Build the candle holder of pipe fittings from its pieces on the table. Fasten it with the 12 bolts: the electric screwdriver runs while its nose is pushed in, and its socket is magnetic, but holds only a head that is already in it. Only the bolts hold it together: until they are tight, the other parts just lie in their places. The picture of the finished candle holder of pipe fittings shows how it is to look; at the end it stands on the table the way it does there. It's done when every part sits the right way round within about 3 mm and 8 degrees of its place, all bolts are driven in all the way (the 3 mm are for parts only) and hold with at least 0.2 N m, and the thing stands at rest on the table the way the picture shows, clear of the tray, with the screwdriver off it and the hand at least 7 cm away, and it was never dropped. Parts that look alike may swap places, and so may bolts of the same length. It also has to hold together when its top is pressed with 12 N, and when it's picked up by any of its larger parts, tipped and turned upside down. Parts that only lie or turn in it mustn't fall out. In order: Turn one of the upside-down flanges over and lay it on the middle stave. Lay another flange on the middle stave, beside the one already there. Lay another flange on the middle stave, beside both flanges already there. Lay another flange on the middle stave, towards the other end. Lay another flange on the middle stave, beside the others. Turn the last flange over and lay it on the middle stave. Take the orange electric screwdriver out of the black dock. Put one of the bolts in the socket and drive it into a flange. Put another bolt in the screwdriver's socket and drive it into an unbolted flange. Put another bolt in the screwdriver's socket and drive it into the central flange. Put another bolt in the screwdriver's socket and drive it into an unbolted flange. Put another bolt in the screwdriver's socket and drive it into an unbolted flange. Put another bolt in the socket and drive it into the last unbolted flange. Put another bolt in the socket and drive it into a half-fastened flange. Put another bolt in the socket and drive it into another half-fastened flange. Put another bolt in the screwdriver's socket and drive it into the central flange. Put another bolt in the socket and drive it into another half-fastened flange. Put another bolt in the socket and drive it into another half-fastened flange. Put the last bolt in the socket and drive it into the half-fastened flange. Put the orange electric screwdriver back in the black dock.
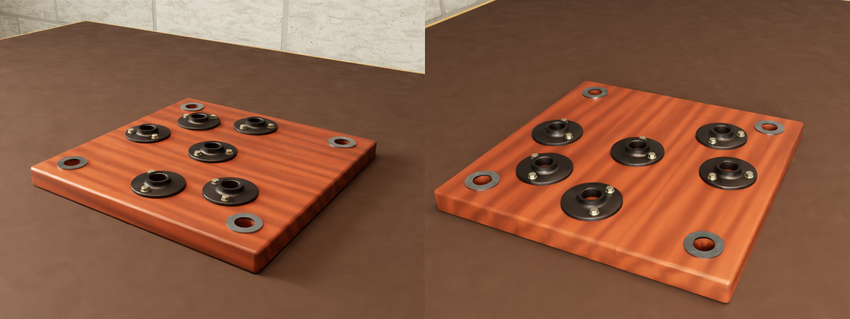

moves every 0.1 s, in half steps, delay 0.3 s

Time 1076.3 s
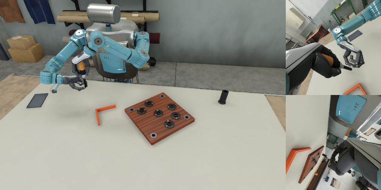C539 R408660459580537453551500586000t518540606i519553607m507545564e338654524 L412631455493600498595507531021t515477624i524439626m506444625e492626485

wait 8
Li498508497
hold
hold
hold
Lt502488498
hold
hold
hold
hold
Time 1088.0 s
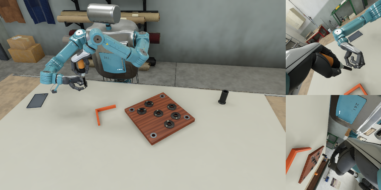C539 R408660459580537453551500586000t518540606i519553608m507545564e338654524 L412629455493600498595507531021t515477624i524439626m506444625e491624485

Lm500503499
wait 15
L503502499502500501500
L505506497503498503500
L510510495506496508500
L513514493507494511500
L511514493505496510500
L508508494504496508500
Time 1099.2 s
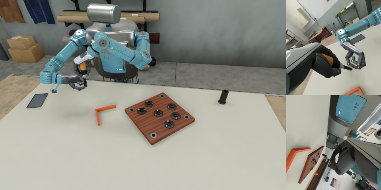C539 R408660459580537453551500586000t518541606i520552607m507545564e338654524 L415630453485599504593513535021t515477624i524439626m506443626e495628484

hold
hold
Rt500503499
hold
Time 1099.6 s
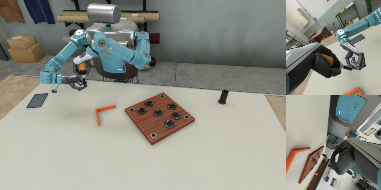C539 R408660459580537453551500586000t518541606i519552608m507545564e338654524 L413630453485599504593513535021t515477624i524439626m506443626e495628484

hold
hold
hold
hold
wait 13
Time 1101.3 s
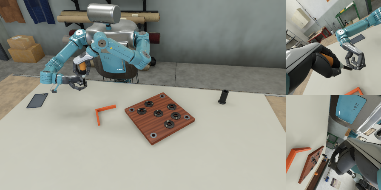C539 R408660459580537453551500586000t518541606i519552608m507545564e338654524 L413630453485599504593513535021t515477624i524439626m506443626e495628484

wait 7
Lt502488497
hold
hold
hold
hold
hold
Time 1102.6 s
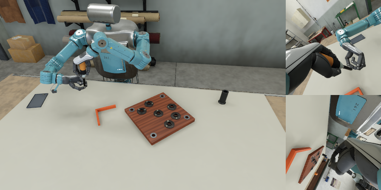C539 R408660459580537453551500586000t518541606i519552608m507545564e338654524 L413630453485599504593513535021t515477624i524439626m506443626e495628484

hold
hold
hold
hold
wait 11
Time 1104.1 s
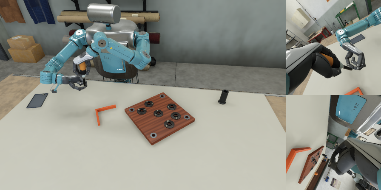C539 R408660459580537453551500586000t518541606i519552608m507545564e338654524 L413630453485599504593513535021t515477624i524439626m506443626e495628484

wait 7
Lt501488498
hold
hold
Lm500503498
hold
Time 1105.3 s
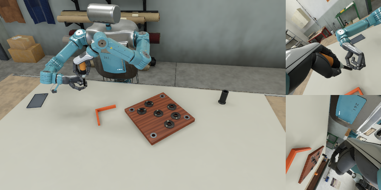C539 R408660459580537453551500586000t518541606i519552608m507545564e338654524 L413630453485599504593513535021t515477624i524439626m506443626e495628484

hold
hold
hold
hold
hold
hold
hold
hold
Lm500503499
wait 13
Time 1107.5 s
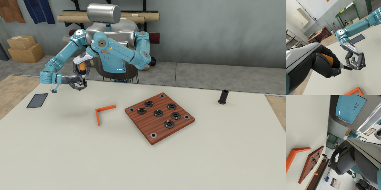C539 R408660459580537453551500586000t518541606i519552608m507545564e338654524 L413630453485599504593513535021t515477624i524439626m506443626e495628484

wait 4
R499500502 L502498501
R495502503503502499500 L508500500
R486504506509508499500 L519502500500498500500
R469508511516516497500 L540508500499494497500
R452512521525526495500m500500501 L564512503499490497500
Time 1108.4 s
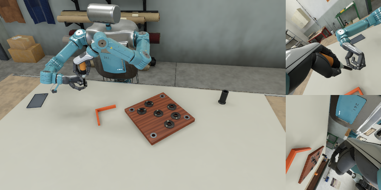C539 R408660459580537453551499586000t518541606i519552608m507545564e338654524 L414630453485599504593513535021t515477624i524439626m506443626e495628484

R433514525533534494500t500500499i500500499m500500502 L585516503499486496500
R422514530540540494500t500496500i500504500m499499507e432506577 L598520501497484495500
R415514530542544492500t500494500i499507500m499499509 L602520501497484495500
R415514532543544490500 L604520503500486494500
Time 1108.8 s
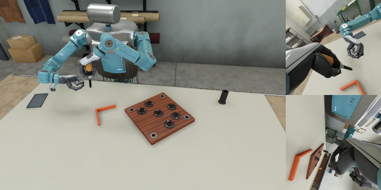C539 R400662462573542447563486576000t518541606i519552608m507545564e331657531 L424633453486599502591512540021t515477624i524439626m506443626e502631485

R415514532543544490500m500499504 L604520503500486494500
R415514530543544490500m500500502e447470584 L604522503498484493500
R413512530542544492500 L604522503500484494500
R411512529542544492500 L604520503500484494500
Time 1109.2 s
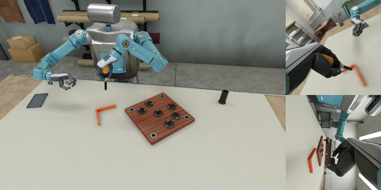C539 R381666469558556441581461544000t518536606i518559608m506544573e318657549 L446637453490599499586510550021t515477624i524439626m506443626e520636489

R412512527543544490500 L604520503500484494500e578502554
R414514526545544491500 L604520503500484494500
R413514525544544493500 L602520502499484496500
R412514527542544492500 L602522502500484494500
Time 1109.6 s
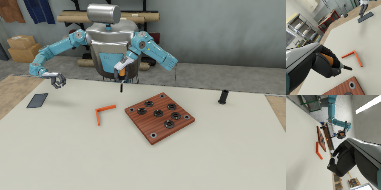C539 R362669476543571444586448500002t518535606i518559608m506543574e308650567 L469642453494600496580507560021t515477624i524439626m506443626e537639497

R412514527542544492500 L604524501500484494500
R413514525544546493500 L604524501500484494500
R413514523544546493500 L604522503500484494500
R415518524544544493500 L602520502500484494500
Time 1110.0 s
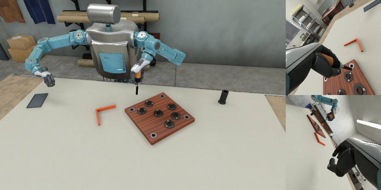C539 R342673482532585457575450456002t518535606i518560608m506543574e304639580 L491647454498600495572505569021t515477624i524439626m506443626e553639510

R415524524544544493500 L602522501500484494500
R419534523542546492500 L605522499500484494500t502488498
R429544520542544492500 L604522501500484494500
R440550517540540494500 L598522501500484494500
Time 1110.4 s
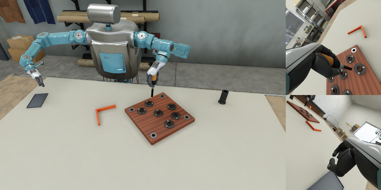C539 R324677489527594477551466421002t518535606i518560608m506543574e303631586 L514652454503600494563502577021t515477624i524439626m506443626e564635526

R453548510533534494500 L584526501500488494500t502488497
R466540508524526497500 L565528501499490496500
R482524505513514498500 L539528502
R491510503506506500500 L520524502500496500500
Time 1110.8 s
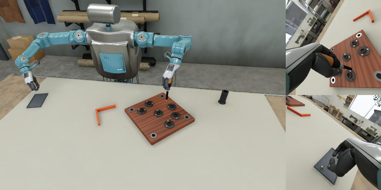C539 R310686494529596497521490403002t518535606i518560608m506543574e303631586 L536658453508600495554500584021t515477625i524439626m506443626e569625539

R496504501 L506514500
L500508500
hold
hold
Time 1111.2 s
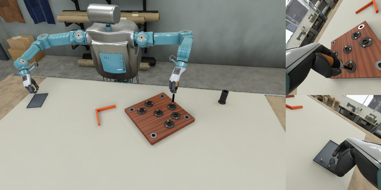C539 R306691495531595503512499401002t518535606i518560608m506543574e303633585 L543664453509599495551500586021t515477624i524439626m506443626e570620544

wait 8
Lt501488498
hold
hold
hold
Lt501488497
hold
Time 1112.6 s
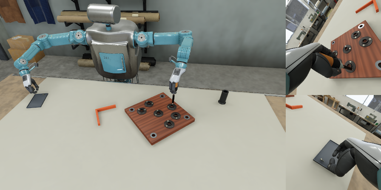C539 R306691495530595503512499401002t518535606i518560608m506543574e303633585 L543664453509599495551500586021t515477625i524439626m506443626e570620544

hold
hold
hold
hold
hold
Li499507498
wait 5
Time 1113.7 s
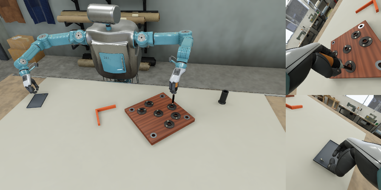C539 R306691495530595503512499401002t518535606i518560608m506543574e303633585 L543664453509599495551500586021t515477624i525439626m506443626e570620544

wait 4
L502502501
L502506501
L502508501
L500508500
L500508500
L499508502
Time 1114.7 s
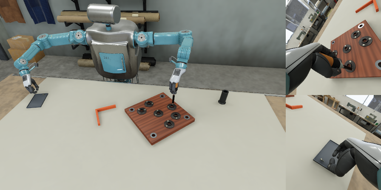C539 R306691495530595503512499401002t518535606i518560608m506543574e303633585 L543665453509599495551500586021t515477624i525439626m506443626e570620544

L499508502
L500506500
L500498500
hold
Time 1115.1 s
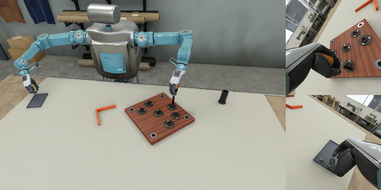C539 R306691495530595503512499401002t518535606i518560608m506543574e303633585 L544667453509599495551500586021t515477624i525439626m506443626e570620544

hold
hold
hold
hold
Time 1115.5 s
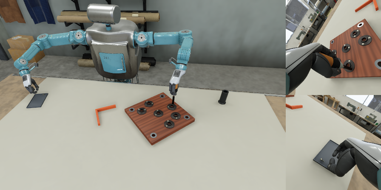C539 R306691495530595503512499401002t518535606i518560608m506543574e303633585 L543667453509599495551500586021t515477624i525439626m506443626e570620544

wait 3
L500502500t502482495i498511496m499506497
L500508500t503474492i497515495m499510495
L500512500t503473492
L500514500t504472491i496516494m500510495
L500514500m500509496
hold
L499512502
hold
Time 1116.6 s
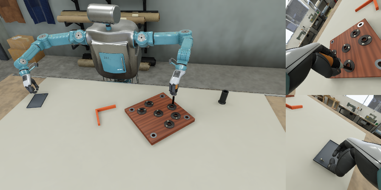C539 R306691495530595503512499401002t518535606i518560608m506543574e303633585 L543668453509599495551500586019t514476624i525440626m506445625e570620544

L500514500
hold
hold
hold
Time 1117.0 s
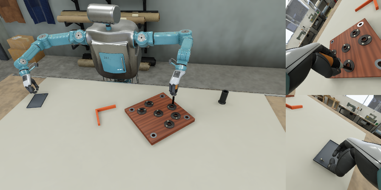C539 R306691495530595503512499401002t518535606i518560608m506543574e303633585 L543668453509599495550500586019t515476624i524440626m506445625e570620545

L500514500
hold
hold
hold
